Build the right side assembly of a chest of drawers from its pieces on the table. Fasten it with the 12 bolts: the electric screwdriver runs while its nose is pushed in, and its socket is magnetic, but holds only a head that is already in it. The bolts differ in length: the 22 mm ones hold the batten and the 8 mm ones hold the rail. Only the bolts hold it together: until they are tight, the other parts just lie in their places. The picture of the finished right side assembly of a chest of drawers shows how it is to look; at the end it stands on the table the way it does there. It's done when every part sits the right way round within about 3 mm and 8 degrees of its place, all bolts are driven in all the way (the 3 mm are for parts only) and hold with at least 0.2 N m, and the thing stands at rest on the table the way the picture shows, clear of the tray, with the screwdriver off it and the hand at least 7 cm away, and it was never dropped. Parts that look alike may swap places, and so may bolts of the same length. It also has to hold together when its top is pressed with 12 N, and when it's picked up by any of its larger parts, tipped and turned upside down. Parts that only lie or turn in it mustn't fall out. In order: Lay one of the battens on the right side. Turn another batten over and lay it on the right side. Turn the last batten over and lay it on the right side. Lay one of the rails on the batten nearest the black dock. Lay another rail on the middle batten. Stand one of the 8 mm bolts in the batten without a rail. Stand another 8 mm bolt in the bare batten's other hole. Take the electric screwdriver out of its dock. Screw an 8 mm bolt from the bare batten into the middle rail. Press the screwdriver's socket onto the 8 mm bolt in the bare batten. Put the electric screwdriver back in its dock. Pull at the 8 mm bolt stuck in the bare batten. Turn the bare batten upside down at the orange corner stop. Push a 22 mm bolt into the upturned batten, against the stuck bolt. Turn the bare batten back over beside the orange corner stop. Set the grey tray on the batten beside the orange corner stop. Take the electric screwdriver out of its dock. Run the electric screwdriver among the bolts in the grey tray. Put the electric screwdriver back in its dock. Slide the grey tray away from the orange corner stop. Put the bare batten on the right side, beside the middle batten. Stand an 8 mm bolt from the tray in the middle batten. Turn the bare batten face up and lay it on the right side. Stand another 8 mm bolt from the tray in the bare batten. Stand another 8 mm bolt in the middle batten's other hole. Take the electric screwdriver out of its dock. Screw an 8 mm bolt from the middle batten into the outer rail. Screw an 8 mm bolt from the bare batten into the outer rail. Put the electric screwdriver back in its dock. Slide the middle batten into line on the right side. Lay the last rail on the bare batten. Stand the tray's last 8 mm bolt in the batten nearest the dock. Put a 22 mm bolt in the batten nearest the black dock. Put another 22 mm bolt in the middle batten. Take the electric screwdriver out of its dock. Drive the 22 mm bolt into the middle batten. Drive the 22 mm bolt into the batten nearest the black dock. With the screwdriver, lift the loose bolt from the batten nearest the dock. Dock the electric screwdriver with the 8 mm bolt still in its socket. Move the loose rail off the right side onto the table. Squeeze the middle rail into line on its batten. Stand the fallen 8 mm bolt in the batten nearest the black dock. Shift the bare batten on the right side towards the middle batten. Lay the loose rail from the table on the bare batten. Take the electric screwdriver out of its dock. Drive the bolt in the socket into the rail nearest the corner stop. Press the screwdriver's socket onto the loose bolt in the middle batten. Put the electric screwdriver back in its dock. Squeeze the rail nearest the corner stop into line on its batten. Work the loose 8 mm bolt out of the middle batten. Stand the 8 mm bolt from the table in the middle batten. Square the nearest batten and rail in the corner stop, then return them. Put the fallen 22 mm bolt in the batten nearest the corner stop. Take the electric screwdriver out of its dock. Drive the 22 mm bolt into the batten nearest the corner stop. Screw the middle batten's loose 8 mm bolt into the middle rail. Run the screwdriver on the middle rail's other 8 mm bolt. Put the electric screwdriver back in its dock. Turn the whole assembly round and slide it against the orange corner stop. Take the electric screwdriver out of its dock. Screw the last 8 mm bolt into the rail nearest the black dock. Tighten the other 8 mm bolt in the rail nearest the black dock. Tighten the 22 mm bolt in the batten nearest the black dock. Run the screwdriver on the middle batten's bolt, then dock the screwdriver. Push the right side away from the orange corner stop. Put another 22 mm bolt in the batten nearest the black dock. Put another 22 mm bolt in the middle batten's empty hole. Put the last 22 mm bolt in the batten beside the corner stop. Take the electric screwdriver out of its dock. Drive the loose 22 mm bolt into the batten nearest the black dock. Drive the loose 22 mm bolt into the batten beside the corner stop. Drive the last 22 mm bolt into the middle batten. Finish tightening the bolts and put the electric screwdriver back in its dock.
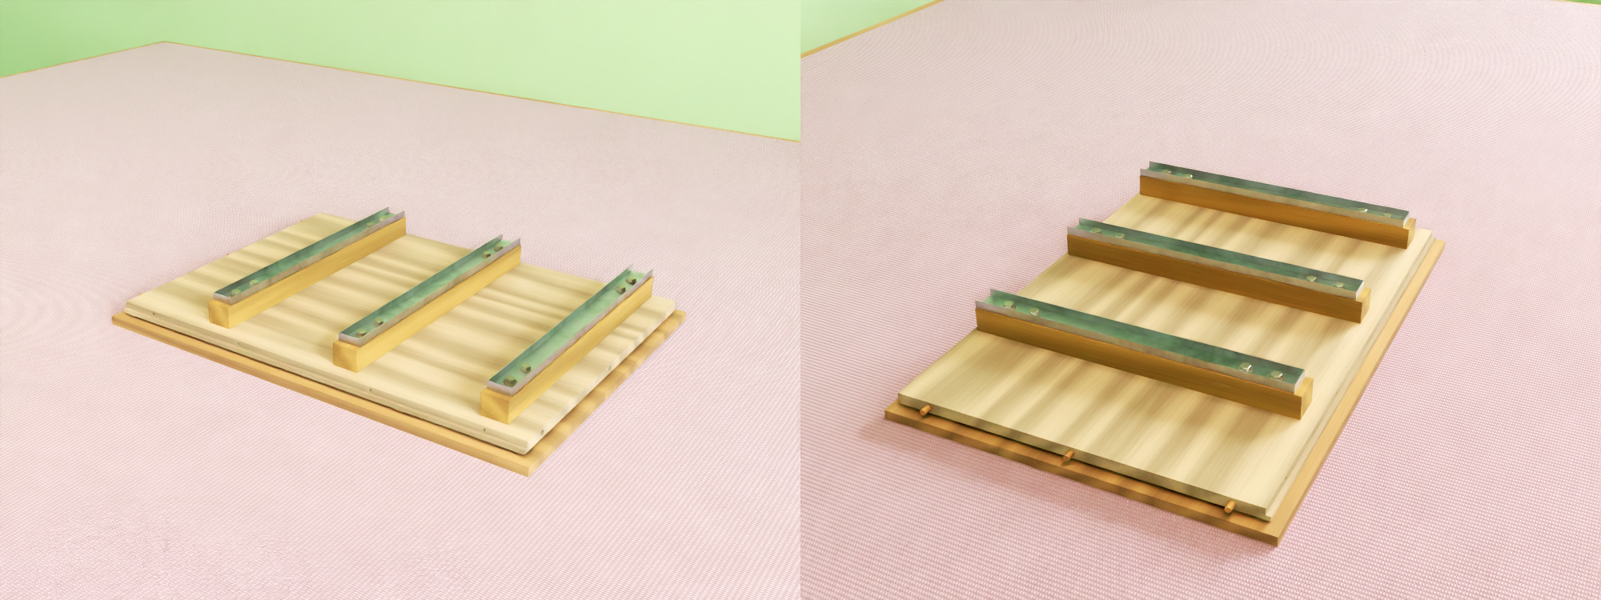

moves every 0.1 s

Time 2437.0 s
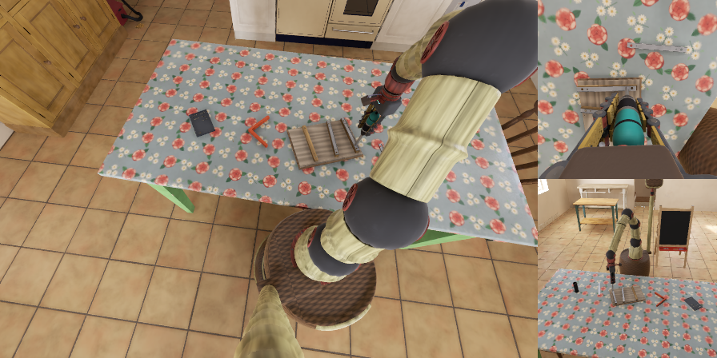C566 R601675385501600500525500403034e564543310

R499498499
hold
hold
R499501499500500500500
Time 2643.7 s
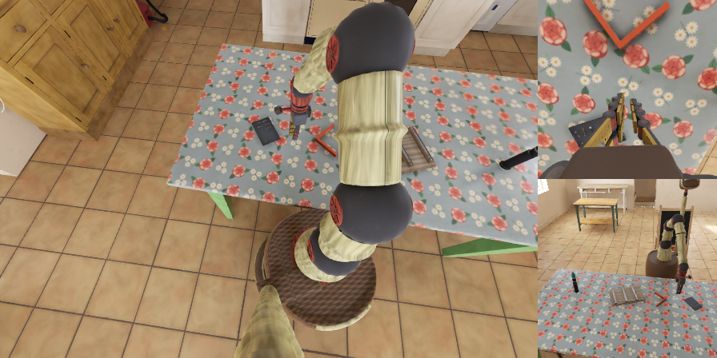C566 R526696391501600500516500401011e536549320

R446503508500478501500
R449503507500479501500
R454503506500481502500
R462506505500484502500
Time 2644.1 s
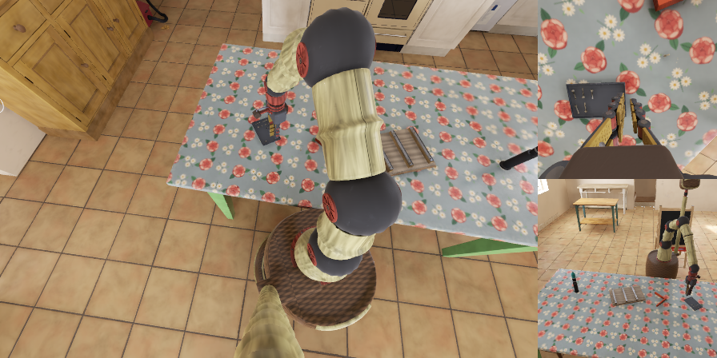C566 R506698393501600500544500410011e526552323

R473509504501488501500
R485511503501493501500
R493511502
R499510501500499501500
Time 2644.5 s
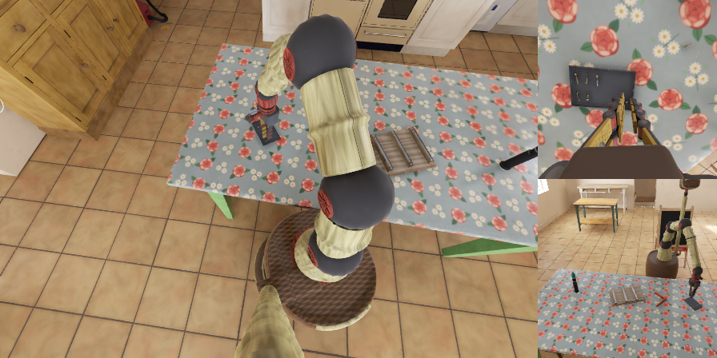C566 R500703395501600501552500415011e521556327

R500507500
hold
hold
R501499499
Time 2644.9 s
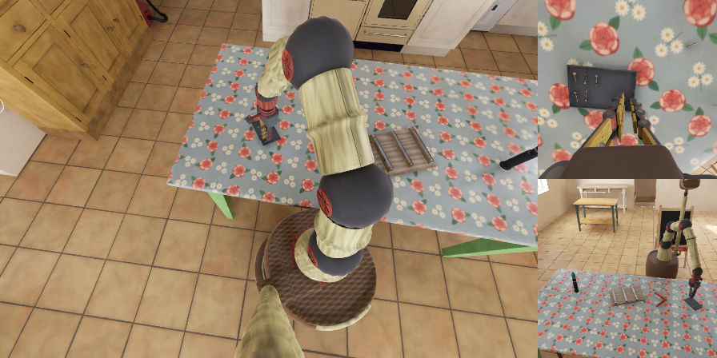C566 R499705395500600501553500415011e521557328

hold
hold
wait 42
R501499500
R501501500
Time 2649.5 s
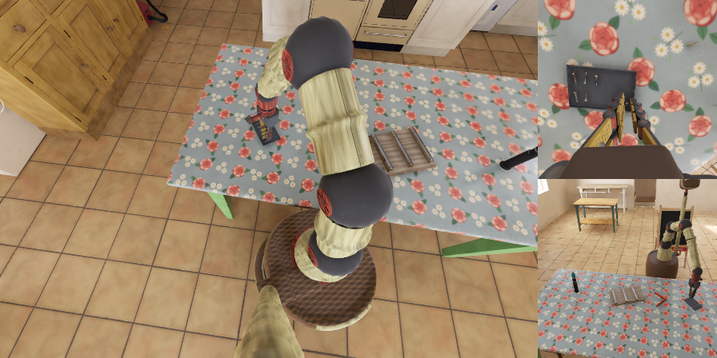C566 R499705395500600501553501415011e521558328

R500504500
R500507499500501500500
R500507499
R500505499
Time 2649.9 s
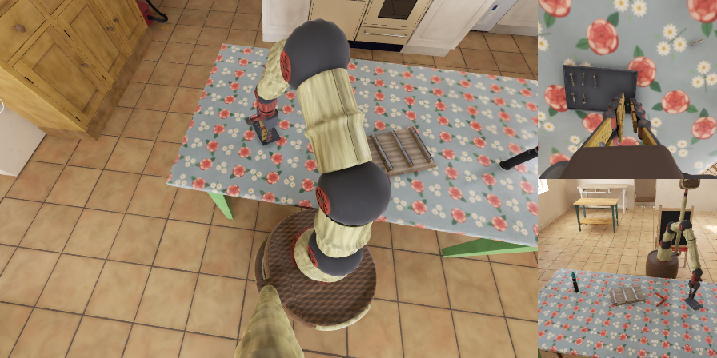C566 R499708395501600501552500415011e520559329

R500503500
R500501500
R500500500
R500499500
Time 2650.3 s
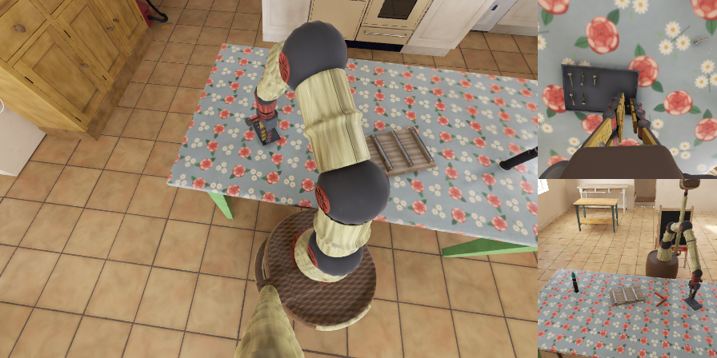C566 R498709395501600501552500415011e519560330

R500499501
R501499501
R501500500
R501501500
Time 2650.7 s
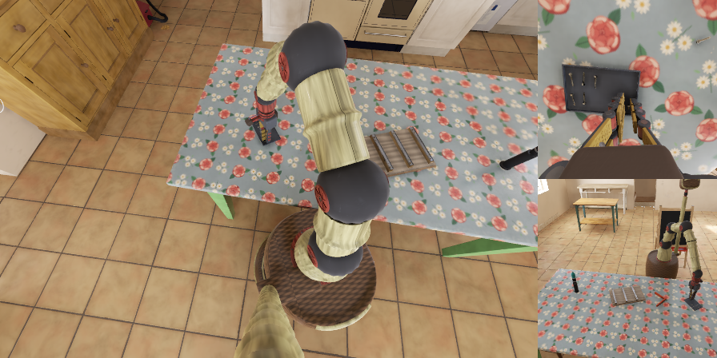C566 R498710396501600501552500415011e519561331

hold
R500500500
hold
hold
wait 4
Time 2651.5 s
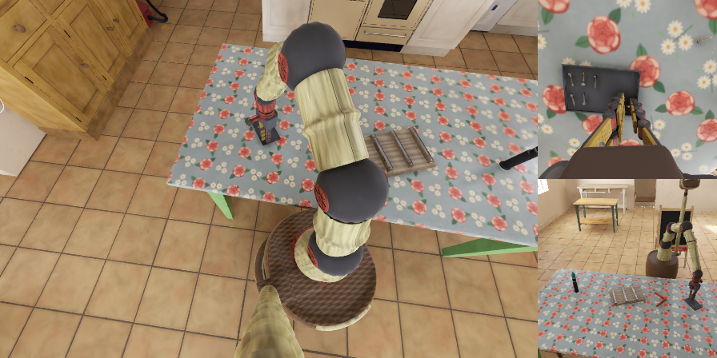C566 R498710396501600501552500415011e519561331

hold
hold
hold
hold
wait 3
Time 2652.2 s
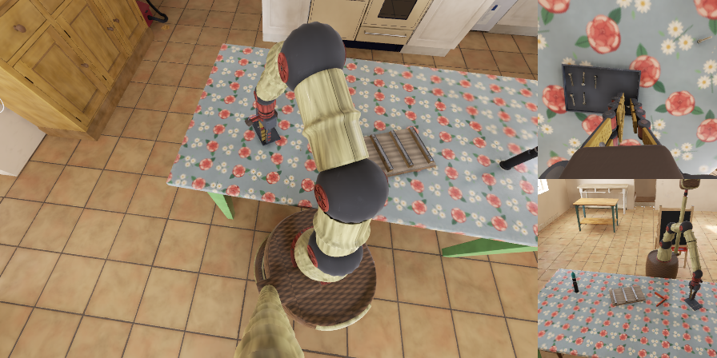C566 R498710396501600501552500415011e519561331

hold
hold
hold
hold
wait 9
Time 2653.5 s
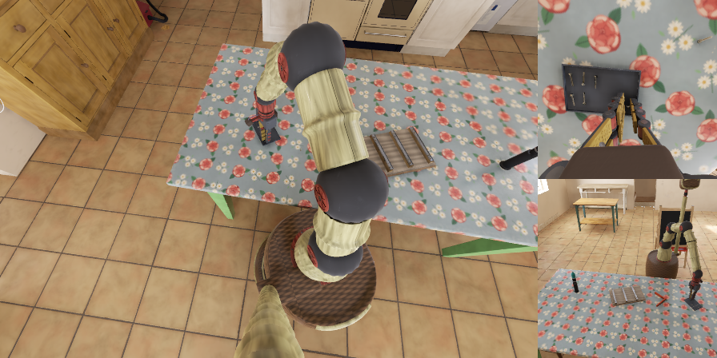C566 R498710396501600501552500415011e519561331

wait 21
R501499499
R501498499
hold
hold
hold
R500499500
R500500500
